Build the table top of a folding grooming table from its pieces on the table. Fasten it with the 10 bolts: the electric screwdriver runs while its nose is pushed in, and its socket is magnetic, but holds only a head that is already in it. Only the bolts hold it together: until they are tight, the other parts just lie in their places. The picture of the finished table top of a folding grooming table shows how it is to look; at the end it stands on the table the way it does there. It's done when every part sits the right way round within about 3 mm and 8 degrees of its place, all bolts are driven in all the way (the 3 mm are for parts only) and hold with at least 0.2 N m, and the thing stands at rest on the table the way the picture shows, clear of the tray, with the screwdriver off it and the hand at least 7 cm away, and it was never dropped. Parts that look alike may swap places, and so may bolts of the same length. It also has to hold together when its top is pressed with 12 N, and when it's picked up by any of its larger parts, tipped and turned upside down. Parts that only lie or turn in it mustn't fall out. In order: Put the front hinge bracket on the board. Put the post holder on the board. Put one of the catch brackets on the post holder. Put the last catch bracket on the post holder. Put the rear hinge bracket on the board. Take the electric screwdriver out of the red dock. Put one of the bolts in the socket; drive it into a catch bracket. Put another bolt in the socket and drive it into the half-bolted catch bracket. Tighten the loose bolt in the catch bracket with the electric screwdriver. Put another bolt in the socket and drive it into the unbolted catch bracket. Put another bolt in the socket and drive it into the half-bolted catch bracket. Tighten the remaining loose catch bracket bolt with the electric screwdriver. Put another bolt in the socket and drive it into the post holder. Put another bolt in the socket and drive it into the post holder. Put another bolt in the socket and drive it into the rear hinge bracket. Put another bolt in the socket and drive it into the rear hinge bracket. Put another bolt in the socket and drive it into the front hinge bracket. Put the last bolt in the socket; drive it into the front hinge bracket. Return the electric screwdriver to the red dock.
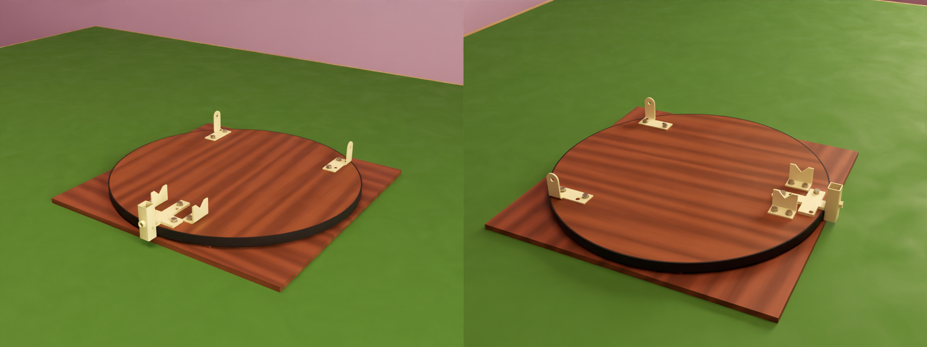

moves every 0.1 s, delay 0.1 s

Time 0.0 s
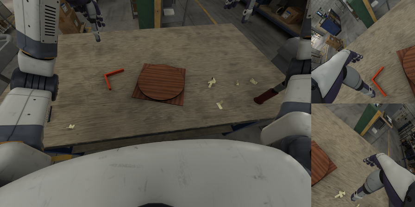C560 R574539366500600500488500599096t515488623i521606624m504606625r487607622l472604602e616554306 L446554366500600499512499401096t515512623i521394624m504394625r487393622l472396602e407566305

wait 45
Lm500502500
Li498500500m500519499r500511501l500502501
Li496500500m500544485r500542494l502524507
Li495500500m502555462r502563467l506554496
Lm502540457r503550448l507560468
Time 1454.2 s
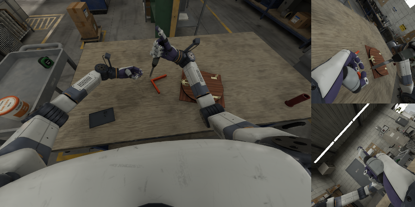C560 R502566354437471427436465569000t568594580i521536565m505532559r489529556l472536567e571613297 L484617366588523459466472410000t518464606i519442608m506457574r491460566l479461559e398591288

R551500523499513491500 L538483511512490530500t500498499m501500497r500500497l501500497
R547500522500512491500 L538484510511491529500t500498499m500500497r500500497l501500497
R545501521500512492500e532486496 L537486510510491528500m500500497r500500497l500500498
R544500520499512492500 L535488510510491527500t500501501i500498501m500500502r500500502l500500502
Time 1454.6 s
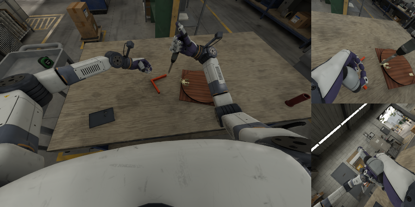C560 R522567364422479441446474580000t568594580i521536565m505532559r489529556l472536567e586609296 L499612370574563477489478403000t518462605i519445607m506457571r490460563l479461557e400564302

R541500518499511492500 L533489510510491526500m500500502r500499503
R534499515500509493500 L529490510509492523500
R526498512500507495500 L524491509508493519500m500500502r500500502l500500502
R519499509500505496500 L519493506506494515500m500500502
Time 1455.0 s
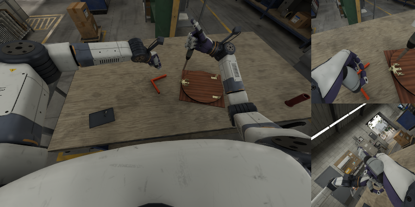C560 R538567372412487454457481588000t568594580i521536565m505532559r489529556l472536567e597604294 L511608375548587495506491401000t518462606i519443608m506457572r490460565l479461558e418549312

R512499506500504497500 L514495503504496511500
R506498503500502498500 L507497502502498506500
L502499500
Li500501500
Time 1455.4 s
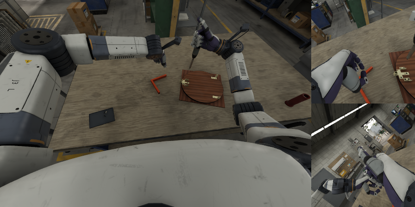C560 R544567375409490459461483591000t568594580i521536565m505532559r489529556l472536567e600602294 L517606377534594504513499401000t518463606i519443608m506457574r490460566l479461560e429545315

hold
L500500500
hold
hold
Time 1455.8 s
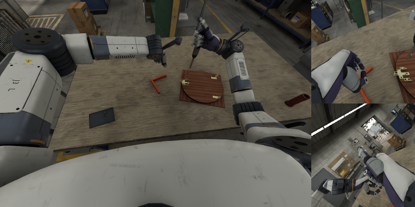C560 R544567375409490459461483590000t568594580i521536565m505532559r489529556l472536567e600602294 L517606377534594504513499401000t518463606i519444608m506457574r490460566l479461560e430545315

B500494500
B500482500
R502500500 B499468499
B499455499
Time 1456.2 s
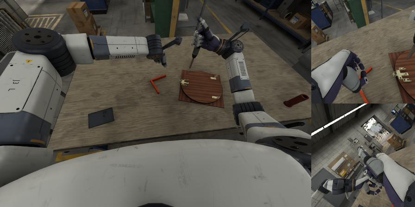C560 R545567375409491459461483590000t568594580i521536565m505532559r489529556l472536567e602602294 L518606377534594504513499401000t518463606i519444608m506457574r490460566l479461560e431545315

B500446499
B500440499
B500440499
B500443499
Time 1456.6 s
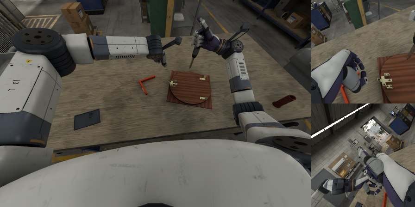C560 R544567375409490459461483590000t568594580i521536565m505532559r489529556l472536567e600602294 L517606377534594504513499401000t518463606i519444608m506457574r490460566l479461560e429545315

B500450499
B500462499
B500475500
B500489500
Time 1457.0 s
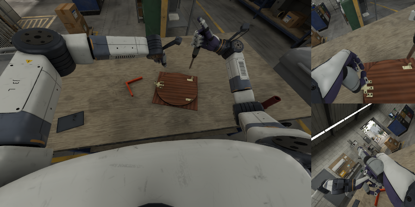C560 R544567375409490459461483590000t568594580i521536565m505532559r489529556l472536567e599602294 L517606377533594504513499401000t518463606i519444608m506457574r490460566l479461560e428545315

hold
hold
hold
hold
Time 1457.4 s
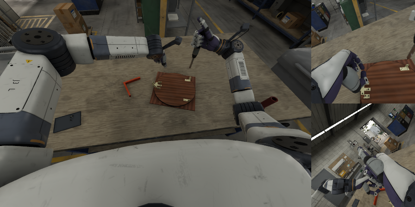C560 R544567375409490459461483590000t568594580i521536565m505532559r489529556l472536567e600602294 L517606377534594504513499401000t518463606i519444608m506457574r490460566l479461560e430545315

hold
hold
hold
hold
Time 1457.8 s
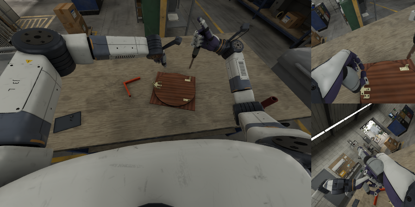C560 R544567375409490459461483590000t568594580i521536565m505532559r489529556l472536567e600602294 L517606377534594504513499401000t518463606i519444608m506457574r490460566l479461560e429545315

hold
hold
hold
hold
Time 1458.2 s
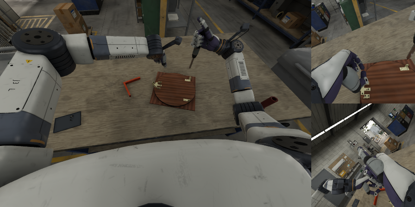C560 R544567375409490459461483590000t568594580i521536565m505532559r489529556l472536567e600602294 L517606377534594504513499401000t518463606i519444608m506457574r490460566l479461560e429545315

hold
hold
R500501500
R500510500
R501522500
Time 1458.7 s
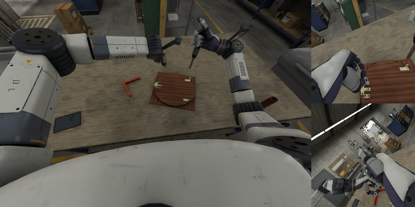C560 R544567375409490459461483590000t568594580i521536565m505532559r489529556l472536567e600602294 L517606377534594504513499401000t518463606i519444608m506457574r490460566l479461560e430545315

R501533500
R501538500
R501536499
R501531499
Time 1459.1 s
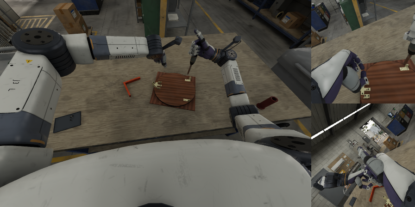C560 R545581375409490459461483591000t568594580i521536565m505532559r489529556l472536567e597605292 L517606377534594504513499401000t518463606i519444608m506457574r490460566l479461560e430545315

R500523499
R499517499
R499509499
hold
